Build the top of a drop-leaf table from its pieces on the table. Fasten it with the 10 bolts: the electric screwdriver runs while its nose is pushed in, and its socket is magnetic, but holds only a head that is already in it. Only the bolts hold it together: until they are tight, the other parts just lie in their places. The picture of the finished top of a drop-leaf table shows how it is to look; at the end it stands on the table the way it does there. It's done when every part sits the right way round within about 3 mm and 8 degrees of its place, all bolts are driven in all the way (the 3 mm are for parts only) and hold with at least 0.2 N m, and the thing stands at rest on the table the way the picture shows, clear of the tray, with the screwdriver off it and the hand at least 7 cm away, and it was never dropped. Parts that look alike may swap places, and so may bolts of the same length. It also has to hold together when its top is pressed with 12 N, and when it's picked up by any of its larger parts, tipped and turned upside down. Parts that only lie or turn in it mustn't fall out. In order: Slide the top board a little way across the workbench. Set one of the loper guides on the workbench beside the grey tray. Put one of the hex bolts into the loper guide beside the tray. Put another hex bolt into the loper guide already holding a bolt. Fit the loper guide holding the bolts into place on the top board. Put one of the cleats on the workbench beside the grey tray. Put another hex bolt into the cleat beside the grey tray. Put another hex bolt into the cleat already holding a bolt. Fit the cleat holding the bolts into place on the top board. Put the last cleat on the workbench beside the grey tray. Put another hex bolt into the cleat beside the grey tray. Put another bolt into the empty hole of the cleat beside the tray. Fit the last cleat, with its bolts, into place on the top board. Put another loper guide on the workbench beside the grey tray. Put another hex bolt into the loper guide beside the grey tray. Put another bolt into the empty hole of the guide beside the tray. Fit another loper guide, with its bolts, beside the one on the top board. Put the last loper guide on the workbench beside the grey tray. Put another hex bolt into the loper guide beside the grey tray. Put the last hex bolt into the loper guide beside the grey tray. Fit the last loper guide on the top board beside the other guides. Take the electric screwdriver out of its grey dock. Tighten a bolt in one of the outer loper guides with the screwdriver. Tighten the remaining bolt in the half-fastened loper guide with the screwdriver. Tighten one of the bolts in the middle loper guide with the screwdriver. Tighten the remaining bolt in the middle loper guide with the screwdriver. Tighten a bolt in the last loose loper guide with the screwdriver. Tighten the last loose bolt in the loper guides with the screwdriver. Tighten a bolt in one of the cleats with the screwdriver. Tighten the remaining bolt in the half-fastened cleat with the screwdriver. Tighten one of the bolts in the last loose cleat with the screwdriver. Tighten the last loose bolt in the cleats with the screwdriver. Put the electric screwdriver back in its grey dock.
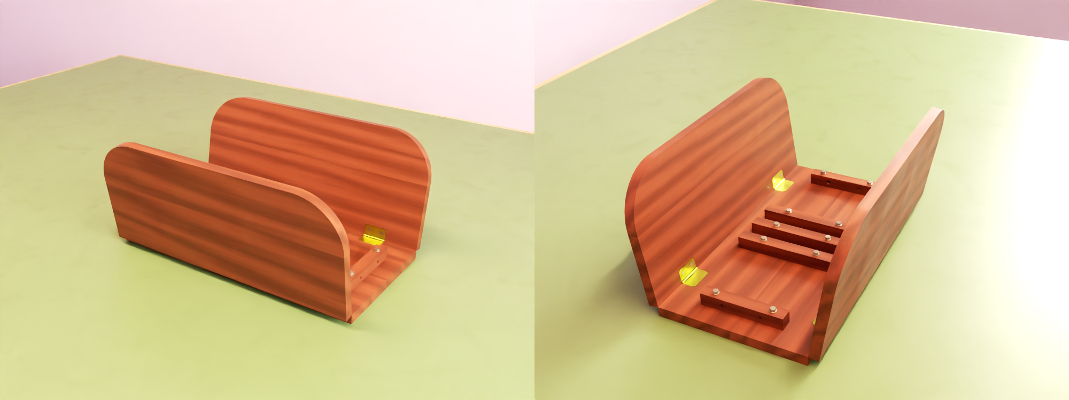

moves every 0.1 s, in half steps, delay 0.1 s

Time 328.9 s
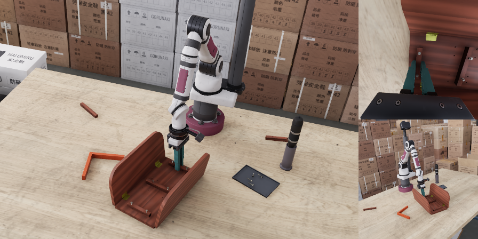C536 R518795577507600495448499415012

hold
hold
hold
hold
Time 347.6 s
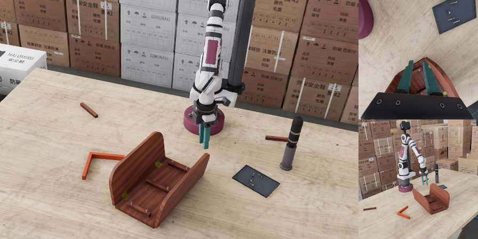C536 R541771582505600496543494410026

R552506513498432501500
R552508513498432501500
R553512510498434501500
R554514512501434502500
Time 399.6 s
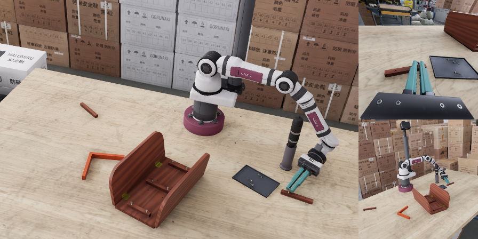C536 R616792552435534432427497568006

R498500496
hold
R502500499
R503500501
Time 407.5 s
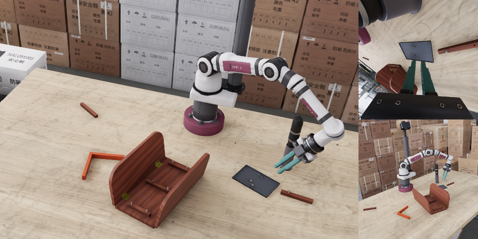C536 R604779561445582512540539417013

R485516519478562498500
R487514518478562498500
R486516517479562500500
R486516517480562501500
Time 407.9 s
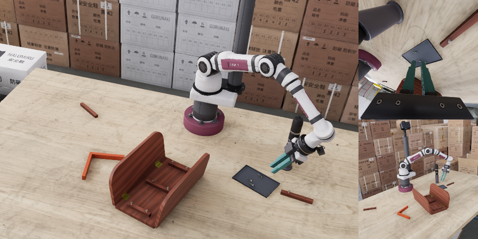C536 R600782566453586520500523403013

R484516517482564501500
R484514517483564502500
R485516519486564503500
R487516518486562503500
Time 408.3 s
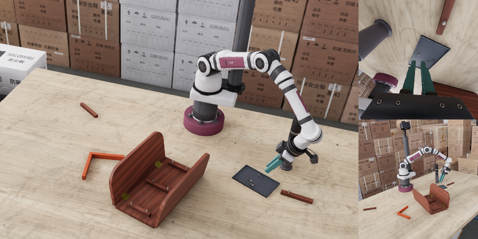C536 R597785569464589528457510411013

R487514518488558504500
R491512516491550505500
R491510512493538504500
R493508508495524503500
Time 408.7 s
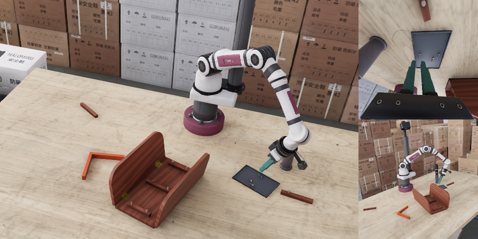C536 R594788573473590533427503432013

R497504504498512501500
R498502501500506500500
R500500500500502500500
hold
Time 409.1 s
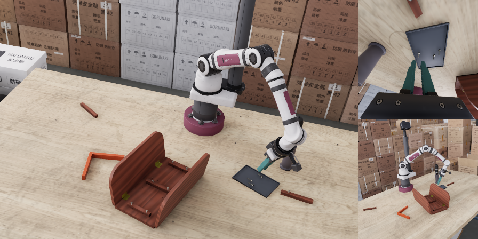C536 R593789575477591534416500445013

hold
hold
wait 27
R502508499495498496500
R503518496488496491500
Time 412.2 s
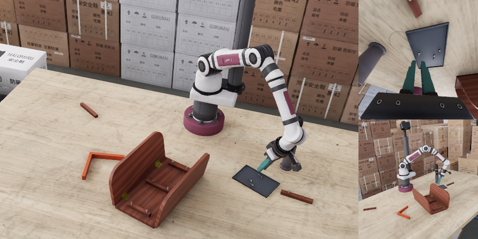C536 R593789575477591534417500445013

R503522494485496490500
R503522496489496492500
R501518497
R501514497
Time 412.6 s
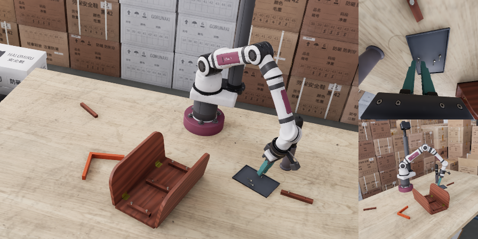C536 R594794574482595526418500442013

R500510500
R500508500499502498500
R497506499500512500500
R494502497500524500500
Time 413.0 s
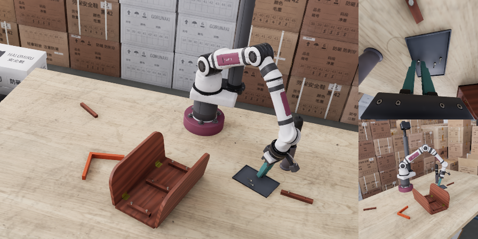C536 R594796574483595526418501443013

R494500497500532500500
R494500497500532500500
R495502498500520500500
R497502499498508501500
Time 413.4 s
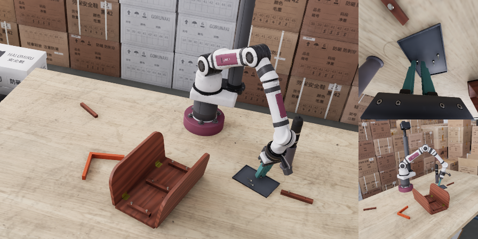C536 R593796573489595529407500462013

R500504500
R500504500500500500500
R500506500
R499506498
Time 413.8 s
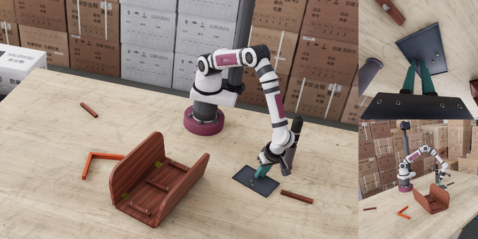C536 R592797573489595529407500463013

hold
hold
R500502500500500500487
hold
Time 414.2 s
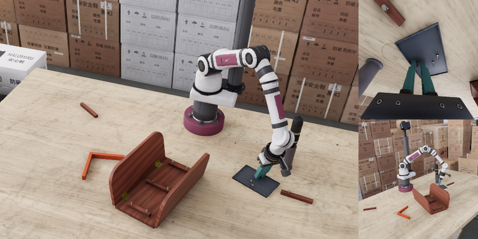C536 R592797573489595529407500463013

hold
hold
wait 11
R500496500
R504488498500496496500
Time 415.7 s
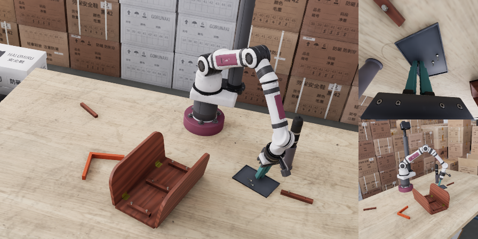C536 R592797573489595529407500464006

R510478493501490488500
R518472488502482478500
R528472480502474465500
R534478475500468457500
